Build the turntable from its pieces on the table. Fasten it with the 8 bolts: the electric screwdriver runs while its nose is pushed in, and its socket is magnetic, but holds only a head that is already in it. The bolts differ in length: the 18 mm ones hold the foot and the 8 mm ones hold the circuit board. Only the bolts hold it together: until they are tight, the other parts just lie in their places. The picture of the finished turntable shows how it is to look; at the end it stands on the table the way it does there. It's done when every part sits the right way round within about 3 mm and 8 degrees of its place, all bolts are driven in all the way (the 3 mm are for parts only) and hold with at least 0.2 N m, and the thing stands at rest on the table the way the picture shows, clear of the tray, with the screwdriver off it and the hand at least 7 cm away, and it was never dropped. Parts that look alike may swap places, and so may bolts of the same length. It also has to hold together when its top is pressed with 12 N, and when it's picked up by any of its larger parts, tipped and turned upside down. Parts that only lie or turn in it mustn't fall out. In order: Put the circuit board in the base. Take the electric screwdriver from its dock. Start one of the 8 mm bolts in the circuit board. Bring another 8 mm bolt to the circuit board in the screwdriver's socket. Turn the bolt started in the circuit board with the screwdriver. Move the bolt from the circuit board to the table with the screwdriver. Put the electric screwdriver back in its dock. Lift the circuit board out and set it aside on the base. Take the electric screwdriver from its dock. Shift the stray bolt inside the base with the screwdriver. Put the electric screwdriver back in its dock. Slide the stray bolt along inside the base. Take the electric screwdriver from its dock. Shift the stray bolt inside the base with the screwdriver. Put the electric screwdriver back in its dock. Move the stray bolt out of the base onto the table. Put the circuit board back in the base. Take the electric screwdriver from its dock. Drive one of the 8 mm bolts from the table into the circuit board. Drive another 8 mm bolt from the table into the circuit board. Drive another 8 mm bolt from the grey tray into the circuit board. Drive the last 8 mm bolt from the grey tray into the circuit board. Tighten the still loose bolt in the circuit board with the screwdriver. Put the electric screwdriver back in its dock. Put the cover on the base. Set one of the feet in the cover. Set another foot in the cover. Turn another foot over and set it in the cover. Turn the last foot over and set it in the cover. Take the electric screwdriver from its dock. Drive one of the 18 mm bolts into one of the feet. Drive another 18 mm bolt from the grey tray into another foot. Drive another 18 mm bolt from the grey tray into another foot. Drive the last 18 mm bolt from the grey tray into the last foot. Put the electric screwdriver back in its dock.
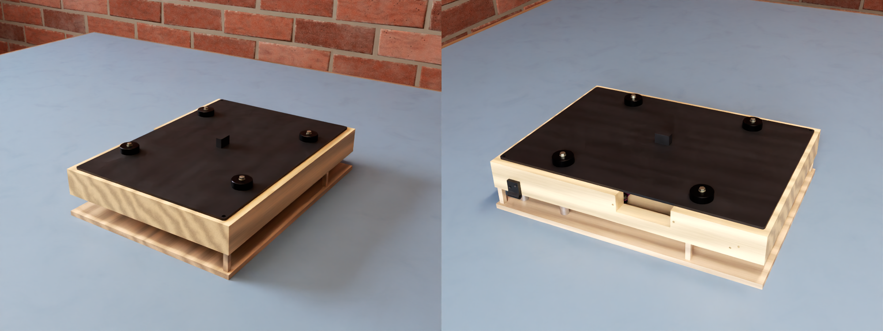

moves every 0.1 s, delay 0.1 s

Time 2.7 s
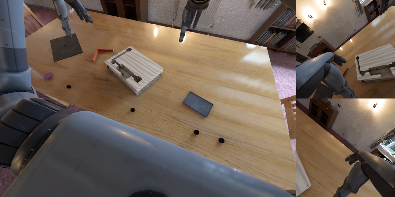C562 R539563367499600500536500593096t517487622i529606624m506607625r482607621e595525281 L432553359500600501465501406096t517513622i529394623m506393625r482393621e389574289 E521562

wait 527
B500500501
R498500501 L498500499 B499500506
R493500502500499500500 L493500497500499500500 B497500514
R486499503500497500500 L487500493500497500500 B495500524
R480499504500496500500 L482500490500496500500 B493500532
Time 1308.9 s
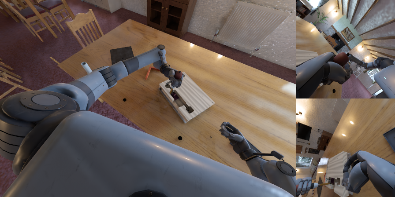C562 R594631280426499567554557562000t518539607i524550609m506543572r487541564e585578158 L535605323485498401401500515000t538441605i524463570m506464569r487467563e451587321 E521562

Li497492487m504489490r503489490
Li497492487m504489490r503489490
Li497492487m504489491r503489490
L499500500i497492487m504489491r503489490
L499501500i497492487m504489490r503489490
L499501500i497492487m504489490r503489490
L499501500i497492487m504489490r503489490
L499501500i497492487m504489490r503489490
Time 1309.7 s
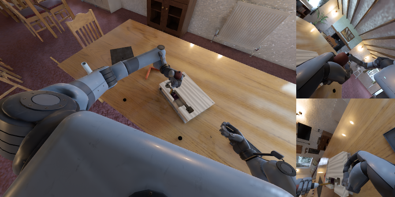C562 R594631280426499567554557562000t518539607i524550609m506543572r487541564e585578158 L535606323485498401401501515000t538441605i524463570m506464569r487467563e451588321 E521562

L499501501i497492487m504489490r503489490
Li497492487m504489490r503489490
L501500500i497492487m504489491r503489490
L501499500i497492487m504489491r503489490
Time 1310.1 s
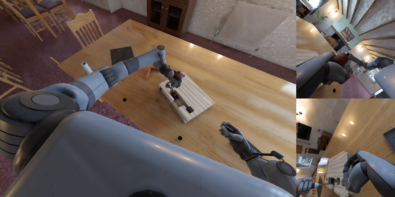C562 R594631280426499567554557562000t518539607i524550609m506543572r487541564e585578158 L535606323485498401401501515000t538441605i524463570m506464569r487467563e452588321 E521562

L501499501i497492487m504489490r503489490
L501499501i497492487m504489490r503489490
Li497492487m504489490r503489490
L501499500i497492487m504489490r503489490
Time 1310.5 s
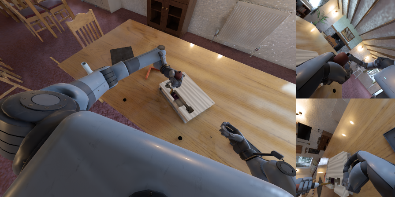C562 R594631280426499567554557562000t518539607i524550609m506543572r487541564e585578158 L535606323485497401401500515000t538441605i524463570m506464569r487467563e452587321 E521562

Li497492487m504489490r503489490
L501499500i497492487m504489490r503489490
Li497492487m504489490r503489490
L501500501i497492487m504489490r503489490
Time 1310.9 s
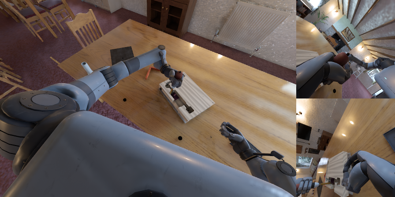C562 R594631280426499567554557562000t518539607i524550609m506543572r487541564e585578158 L536606323485497401401500515000t538441605i524463570m506464569r487467563e452587321 E521562

L501500501i497492487m504489490r503489490
L501499500i497492487m504489490r503489490
L501500500501501499500i497492487m504489490r503489490
L501500501i497492487m504489490r503489490
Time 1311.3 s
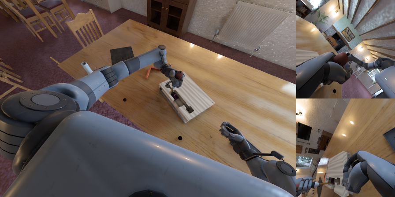C562 R594631280426499567554557562000t518539607i524550609m506543572r487541564e585578158 L536606324485498401401500515000t538441605i524463570m506464569r487467563e453587321 E521562

Li497492487m504489490r503489490
Li497492487m504489491r503489490
R500500500 Li497492487m504489491r503489490
Li497492487m504489490r503489490
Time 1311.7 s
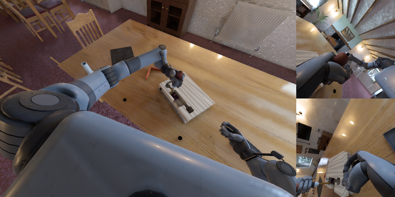C562 R594631280426499567554557562000t518539607i524550609m506543572r487541564e585578159 L536606324484498401401500516000t538441605i524463570m506464569r487467563e453587321 E521562

Li497492486m504489490r503489490
Li497492486m504489490r503489490
Li497492487m504489490r503489490
Li497492487m504489490r503489490
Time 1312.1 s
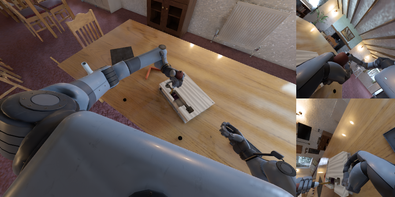C562 R594631280426499567554557562000t518539607i524550609m506543572r487541564e585578159 L536606324484498401401500516000t538441605i524463570m506464569r487467563e453587321 E521562

Li497492487m504489490r503489490
Li497492487m504489490r503489490
Li497492487m504489490r503489490
Li497492487m504489490r503489490
Li497492487m504489490r503489490
Li497492487m504489490r503489490
Li497492487m504489490r503489490
Li497492487m504489490r503489490
Li497492487m504489490r503489490
Li497492487m504489490r503489490
Li497492487m504489490r503489490
Li497492486m504489490r503489490
Li497492486m504489491r503489490
Li497492487m504489491r503489490
Li497492487m504489490r503489490
Li497492487m504489490r503489490
Li497492487m504489490r503489490
Li497492487m504489490r503489490
Li497492487m504489490r503489490
Li497492487m504489490r503489490
Li497492487m504489490r503489490
Li497492487m504489490r503489490
Li497492487m504489490r503489490
Li497492486m504489490r503489490
Li497492486m504489490r503489490
Li497492487m504489490r503489490
Li497492487m504489490r503489490
Li497492487m504489490r503489490
Li497492487m504489491r503489490
Li497492487m504489491r503489490
Li497492487m504489490r503489490
Li497492486m504489490r503489490
Li497492486m504489490r503489490
Li497492487m504489490r503489490
Li497492487m504489490r503489490
Li497492487m504489490r503489490
Li497492487m504489490r503489490
Li497492487m504489490r503489490
Li497492487m504489490r503489490
Li497492487m504489490r503489490
Li497492487m504489490r503489490
Li497492487m504489490r503489490
Li497492487m504489490r503489490
Li497492487m504489490r503489490
Li497492487m504489490r503489490
Li497492487m504489490r503489490
Li497492487m504489490r503489490
Li497492487m504489490r503489490
Li497492487m504489490r503489490
Li497492486m504489491r503489490
Li497492486m504489491r503489490
Li497492487m504489490r503489490
Li497492487m504489490r503489490
Li497492487m504489490r503489490
Li497492487m504489490r503489490
Li497492487m504489490r503489490
Li497492487m504489490r503489490
Li497492487m504489490r503489490
Li497492487m504489490r503489490
Li497492487m504489490r503489490
Li497492486m504489490r503489490
Li497492486m504489490r503489490
Li497492487m504489490r503489490
Li497492487m504489490r503489490
Li497492487m504489490r503489490
Li497492487m504489490r503489490
Li497492487m504489491r503489490
Li497492487m504489491r503489490
Li497492487m504489490r503489490
Li497492486m504489490r503489490
Li497492486m504489490r503489490
Li497492487m504489490r503489490
Li497492487m504489490r503489490
Li497492487m504489490r503489490
Li497492487m504489490r503489490
Li497492487m504489490r503489490
Li497492487m504489490r503489490
Li497492487m504489490r503489490
Li497492487m504489490r503489490
Li497492487m504489490r503489490
Li497492487m504489490r503489490
Li497492487m504489490r503489490
Li497492487m504489490r503489490
Li497492487m504489490r503489490
Li497492487m504489490r503489490
Li497492487m504489490r503489490
Li497492486m504489490r503489490
Li497492486m504489490r503489490
Li497492487m504489491r503489490
Li497492487m504489491r503489490
Li497492487m504489490r503489490
Li497492486m504489490r503489490
Li497492486m504489490r503489490
Li497492487m504489490r503489490
Li497492487m504489490r503489490
Li497492487m504489490r503489490
L501500501i497492487m504489490r503489490
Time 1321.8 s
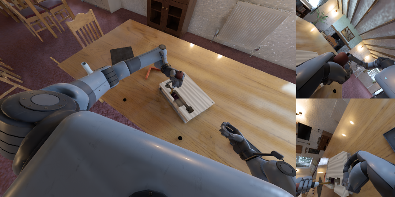C562 R594631280426499567554557562000t518539607i524550609m506543572r487541564e585578159 L536606324484498401401500516000t538441605i524463570m506464569r487467563e453587321 E521562

Li497492487m504489490r503489490
L501500501i497492487m504489490r503489490
L501500501i497492487m504489490r503489490
Li497492487m504489490r503489490
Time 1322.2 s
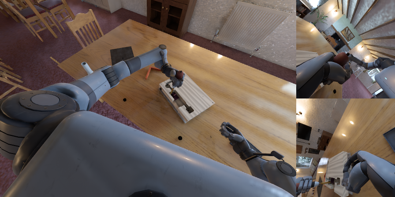C562 R594631280426499567554557562000t518539607i524550609m506543572r487541564e585578158 L537606324484498401401500516000t538441605i524463570m506464569r487467563e454587321 E521562

Li497492487m504489490r503489490
L500500500i497492487m504489491r503489490
Li497492487m504489491r503489490
Li497492486m504489490r503489490
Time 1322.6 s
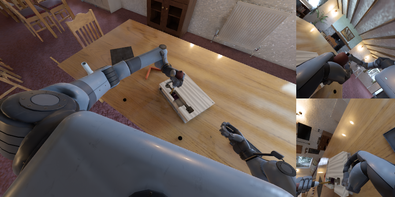C562 R594631280426499567554557562000t518539607i524550609m506543572r487541564e585578158 L537606324484498401401500516000t538441605i524463570m506464569r487467563e454587321 E521562

Li497492486m504489490r503489490
Li497492487m504489490r503489490
L500500500i497492487m504489490r503489490
Li497492487m504489490r503489490
Li497492487m504489490r503489490
Li497492487m504489491r503489490
Li497492487m504489491r503489490
Li497492486m504489490r503489490
Li497492486m504489490r503489490
Li497492487m504489490r503489490
Li497492487m504489490r503489490
Li497492487m504489490r503489490
Li497492487m504489490r503489490
Li497492487m504489490r503489490
Li497492487m504489491r503489490
Li497492487m504489491r503489490
Li497492486m504489490r503489490
Li497492486m504489490r503489490
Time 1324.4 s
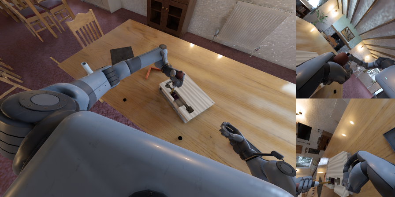C562 R594631280426499567554557562000t518539607i524550609m506543572r487541564e585578158 L537606324484498401401500516000t538441605i524463570m506464569r487467563e454587321 E521562

Li497492487m504489490r503489490
Li497492487m504489490r503489490
Li497492487m504489490r503489490
Li497492487m504489490r503489490
Li497492487m504489490r503489490
Li497492487m504489491r503489490
Li497492486m504489491r503489490
Li497492486m504489490r503489490
Li497492487m504489490r503489490
Li497492487m504489490r503489490
Li497492487m504489490r503489490
Li497492487m504489490r503489490
Li497492487m504489490r503489490
Li497492487m504489490r503489490
Li497492486m504489490r503489490
Li497492486m504489491r503489490
Li497492487m504489491r503489490
Li497492487m504489491r503489490
Li497492487m504489490r503489490
Li497492486m504489490r503489490
Li497492486m504489490r503489490
Li497492487m504489490r503489490
Li497492487m504489490r503489490
Li497492487m504489490r503489490
Li497492487m504489490r503489490
Li497492487m504489490r503489490
Li497492487m504489490r503489490
Li497492487m504489490r503489490
Li497492487m504489490r503489490
Li497492487m504489491r503489490
Li497492487m504489491r503489490
Li497492486m504489490r503489490
Li497492486m504489490r503489490
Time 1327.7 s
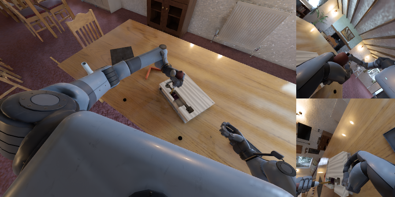C562 R594631280426499567554557562000t518539607i524550609m506543572r487541564e585578158 L537606324484498401401500516000t538441605i524463570m506464569r487467563e454587321 E521562

Li497492487m504489490r503489490
Li497492487m504489490r503489490
Li497492487m504489490r503489490
Li497492487m504489490r503489490
Li497492487m504489490r503489490
Li497492487m504489490r503489490
Li497492487m504489491r503489490
Li497492486m504489491r503489490
Li497492486m504489490r503489490
Li497492487m504489490r503489490
Li497492487m504489490r503489490
Li497492487m504489490r503489490
Li497492487m504489490r503489490
Li497492487m504489490r503489490
Li497492487m504489490r503489490
Li497492486m504489490r503489490
Li497492486m504489491r503489490
Li497492487m504489491r503489490
Li497492487m504489491r503489490
Li497492487m504489490r503489490
Li497492486m504489490r503489490
Li497492486m504489490r503489490
Li497492487m504489490r503489490
Li497492487m504489490r503489490
Li497492487m504489490r503489490
Li497492487m504489490r503489490
Li497492487m504489490r503489490
Li497492487m504489490r503489490
Li497492487m504489490r503489490
Li497492487m504489490r503489490
Li497492487m504489490r503489490
Li497492487m504489491r503489490
Li497492486m504489491r503489490
Li497492486m504489490r503489490
Li497492487m504489490r503489490
Li497492487m504489490r503489490
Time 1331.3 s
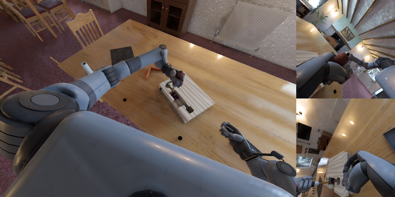C562 R594631280426499567554557562000t518539607i524550609m506543572r487541564e585578158 L537606324484498401401500516000t538441605i524463570m506464569r487467563e454587321 E521562

Li497492487m504489490r503489490
Li497492487m504489490r503489490
Li497492487m504489490r503489490
Li497492487m504489490r503489490
Li497492487m504489490r503489490
Li497492486m504489490r503489490
Li497492486m504489491r503489490
Li497492487m504489491r503489490
Li497492487m504489491r503489490
Li497492487m504489490r503489490
Li497492486m504489490r503489490
Li497492486m504489490r503489490
Li497492487m504489490r503489490
Li497492487m504489490r503489490
Li497492487m504489490r503489490
Li497492487m504489490r503489490
Li497492487m504489490r503489490
Li497492487m504489490r503489490
Li497492487m504489490r503489490
L500499500i497492487m504489490r503489490
Li497492487m504489490r503489490
L499498500i497492487m504489490r503489490
L499498499i497492486m504489491r503489490
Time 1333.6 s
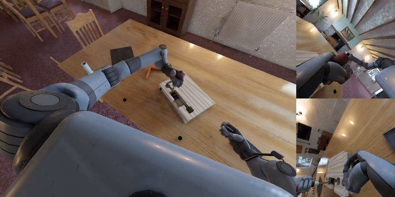C562 R594631280426499567554557562000t518539607i524550609m506543572r487541564e585578158 L537606324484498401401500516000t538441605i524463570m506464569r487467563e454587321 E521562

L500498499i497492486m504489491r503489490
L500498499500500500500i497492487m504489490r503489490
L501496500i497492487m504489490r503489490
L501496499i497492487m504489490r503489490
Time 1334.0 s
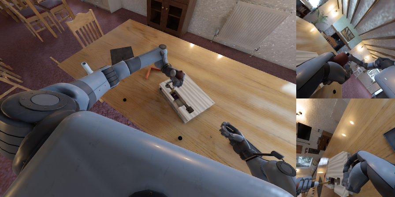C562 R594631280426499567554557562000t518539607i524550609m506543572r487541564e585578158 L537605324484497401401500516000t538441605i524463570m506464569r487467563e454587321 E521562

L501495498i497492487m504489490r503489490
L501496497i497492487m504489490r503489490
Li497492487m504489490r503489490
Li497492487m504489490r503489490
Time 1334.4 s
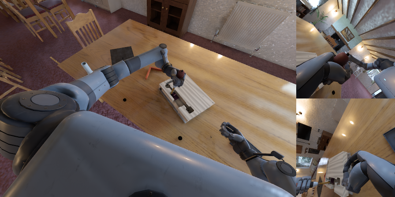C562 R594631280426499567554557562000t518539607i524550609m506543572r487541564e585578158 L537604323484497401401500516000t538441605i524463570m506464569r487467563e453587321 E521562

Li497492486m504489490r503489490
Li497492486m504489491r503489490
Li497492487m504489491r503489490
Li497492487m504489491r503489490
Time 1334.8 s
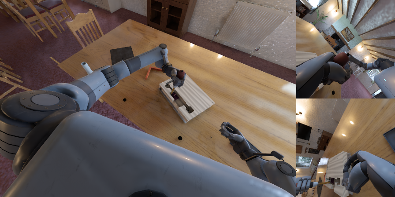C562 R594631280426499567554557562000t518539607i524550609m506543572r487541564e585578158 L537604323484497401401500516000t538441605i524463570m506464569r487467563e453587321 E521562

Li497492487m504489490r503489490
Li497492486m504489490r503489490
Li497492486m504489490r503489490
Li497492487m504489490r503489490
